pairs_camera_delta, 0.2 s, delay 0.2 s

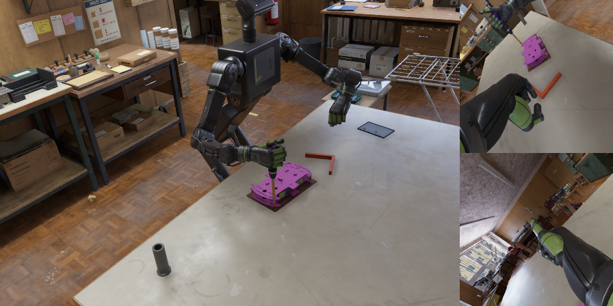R 206 -25 1426, 93 -29 22, 33 40 -86, 0, tips 66 95 80, 21 43 74, 5 41 74, -11 38 72, -28 41 73. L 475 -124 1795, 9 85 52, 64 -45 62, 5, tips 18 -32 107, 18 -62 108, 7 -44 74, -10 -40 66, -21 -39 60. Base. Camera 1759, -9 -85 -52

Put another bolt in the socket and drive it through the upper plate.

R: position x=+0 y=+5 z=+4 rotation rx=-0.1 ry=-0.2 rz=+0.3 thumb thumb_x=-1 thumb_y=+1 thumb_z=-1 index index_x=+0 index_y=+1 index_z=-4 middle middle_x=+0 middle_y=+2 middle_z=-4 ring ring_x=+0 ring_y=+1 ring_z=-3 little little_x=+0 little_y=+0 little_z=-2 | L: position x=+0 y=+0 z=+0 thumb thumb_x=+0 thumb_y=+0 thumb_z=+0 index index_x=+0 index_y=+0 index_z=+0 middle middle_x=+0 middle_y=+0 middle_z=+0 ring ring_x=+0 ring_y=+0 ring_z=+0 little little_x=+0 little_y=+0 little_z=+0 | base forward=+0 left=+0 turn_left=+0.0
